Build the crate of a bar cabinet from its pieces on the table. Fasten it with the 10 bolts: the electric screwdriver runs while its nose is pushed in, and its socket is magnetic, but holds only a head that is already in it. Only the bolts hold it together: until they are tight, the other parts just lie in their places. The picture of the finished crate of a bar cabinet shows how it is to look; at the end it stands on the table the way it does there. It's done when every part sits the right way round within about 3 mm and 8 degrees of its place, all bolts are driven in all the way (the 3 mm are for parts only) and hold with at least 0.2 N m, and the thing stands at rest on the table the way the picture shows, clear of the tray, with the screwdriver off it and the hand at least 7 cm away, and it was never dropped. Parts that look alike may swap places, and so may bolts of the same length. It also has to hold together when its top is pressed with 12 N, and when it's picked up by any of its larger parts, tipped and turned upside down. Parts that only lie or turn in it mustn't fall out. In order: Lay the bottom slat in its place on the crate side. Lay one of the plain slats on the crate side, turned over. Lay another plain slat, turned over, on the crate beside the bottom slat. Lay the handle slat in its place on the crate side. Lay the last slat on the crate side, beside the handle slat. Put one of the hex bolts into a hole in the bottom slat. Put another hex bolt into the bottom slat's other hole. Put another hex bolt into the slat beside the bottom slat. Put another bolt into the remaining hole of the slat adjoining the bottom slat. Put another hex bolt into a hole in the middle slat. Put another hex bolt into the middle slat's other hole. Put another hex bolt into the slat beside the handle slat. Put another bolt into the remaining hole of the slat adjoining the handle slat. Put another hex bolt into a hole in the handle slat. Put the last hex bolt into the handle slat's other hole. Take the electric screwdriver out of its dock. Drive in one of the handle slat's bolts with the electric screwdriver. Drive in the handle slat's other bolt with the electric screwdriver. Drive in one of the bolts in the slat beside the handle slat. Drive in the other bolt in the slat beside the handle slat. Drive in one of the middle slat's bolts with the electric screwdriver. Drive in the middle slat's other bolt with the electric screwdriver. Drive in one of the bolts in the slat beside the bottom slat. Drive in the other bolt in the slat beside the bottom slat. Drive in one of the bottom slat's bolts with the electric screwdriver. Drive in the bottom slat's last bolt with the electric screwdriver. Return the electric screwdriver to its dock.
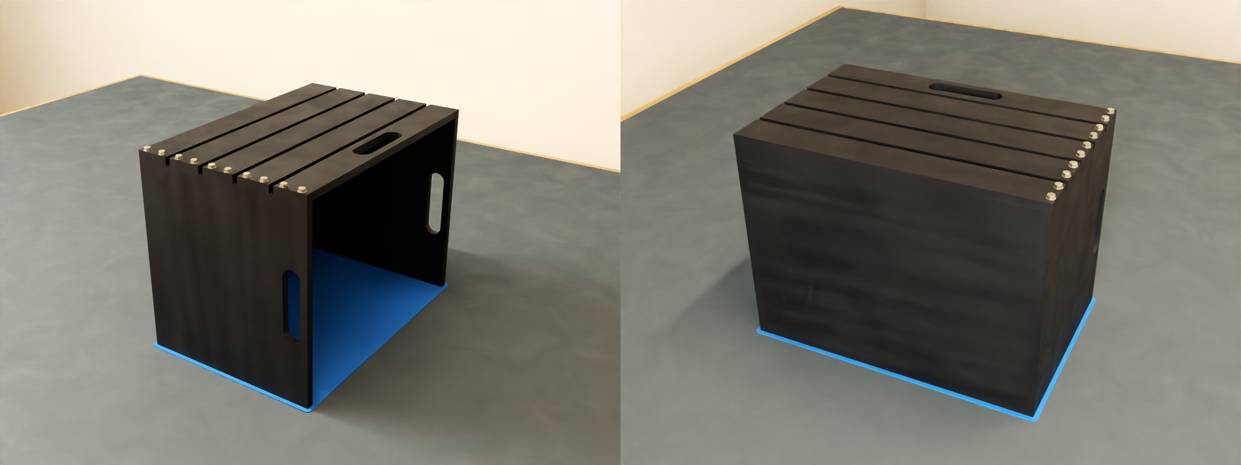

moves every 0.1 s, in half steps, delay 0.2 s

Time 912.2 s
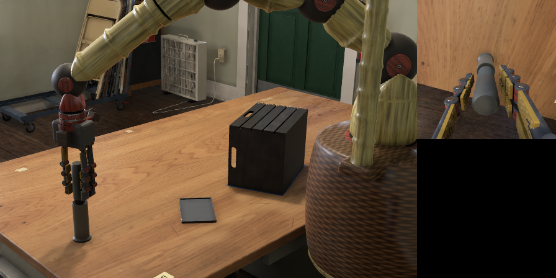C520 R421655593501600500590499457046e510529593

R506434501
R502432500
R500434500500500500504
R502424498
R504410499
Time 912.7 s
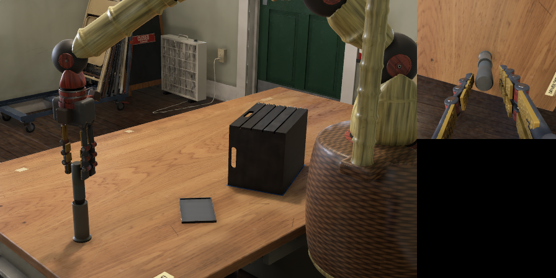C520 R422640593500600500590500457046e514520593

R504406499
R504416501
R504438501
R502460500
R502482498
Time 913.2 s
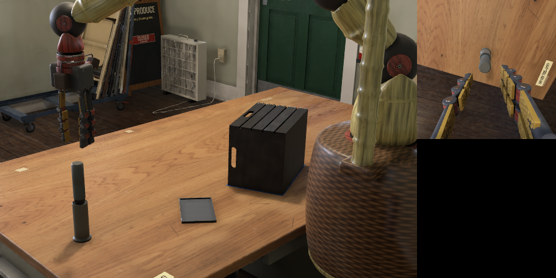C520 R422619593500600500590500457050e520510593

R504492499
hold
hold
R504496501
hold
